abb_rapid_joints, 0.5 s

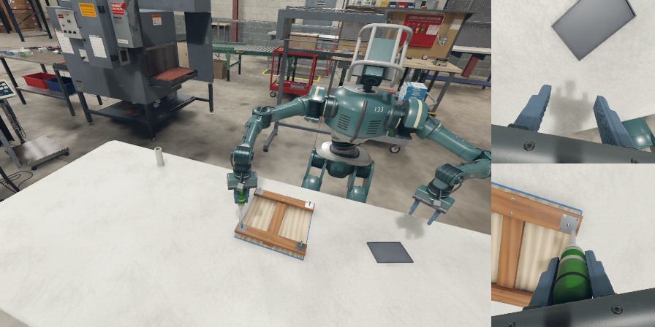R joints 87 41 -91 50 90 -86 -21, 599 -393 937, 1 0 -100, 49 -87 0, 31. L joints 55 63 -57 116 77 -97 18, 400 290 921, 0 0 -100, -50 -87 1, 56. Torso joints 401. Base. Camera 1263 -159 1595, -78 -26 -56, -34 94 4
T_ROB_R: MoveAbsJ [87.3,41.1,-91.2,49.6,90.5,-85.6,-21.2], vmax, fine, tool0;
T_ROB_R: g_MoveTo 30.9;
T_ROB_L: MoveAbsJ [55.0,62.7,-57.0,115.5,76.8,-97.5,17.7], vmax, fine, tool0;
T_ROB_L: g_MoveTo 55.6;
Set_torso [400.7];
Set_base [0.0,0.0,0.0];

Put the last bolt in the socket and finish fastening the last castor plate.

T_ROB_R: MoveAbsJ [86.4,40.6,-91.2,48.5,90.4,-85.2,-21.7], vmax, fine, tool0;
T_ROB_R: g_MoveTo 0.0;
T_ROB_L: MoveAbsJ [55.1,62.5,-57.0,115.4,76.8,-97.6,17.7], vmax, fine, tool0;
Set_base [0.0,-0.2,0.0];
